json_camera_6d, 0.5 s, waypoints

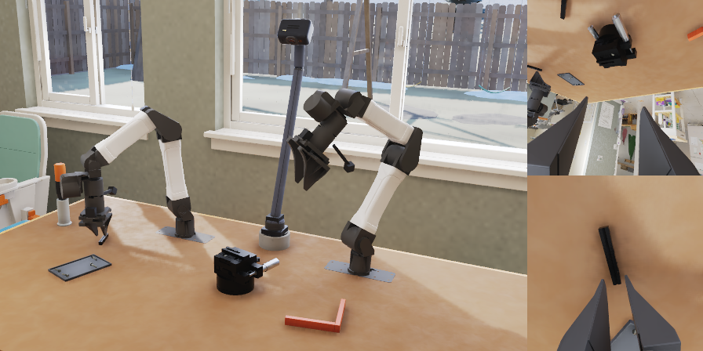R -518 182 1802, -2 96 28, 100 3 -2, 24. L 105 19 1501, -64 76 4, 28 28 -92, 64. Camera 728, 2 -96 -28
{"right": {"position": [-0.518, 0.182, 1.802], "rotation": [0.023, -0.278, 0.960, 1.000, 0.026, -0.016], "gripper": 0.024}, "left": {"position": [0.105, 0.019, 1.501], "rotation": [0.713, 0.581, 0.392, 0.278, 0.279, -0.919], "gripper": 0.064}}

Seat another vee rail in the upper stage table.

{"right": {"position": [-0.518, 0.202, 1.811], "rotation": [0.020, -0.279, 0.960, 1.000, 0.028, -0.013], "gripper": 0.024}, "left": {"position": [0.105, 0.019, 1.501], "rotation": [0.713, 0.580, 0.393, 0.278, 0.280, -0.919], "gripper": 0.064}}
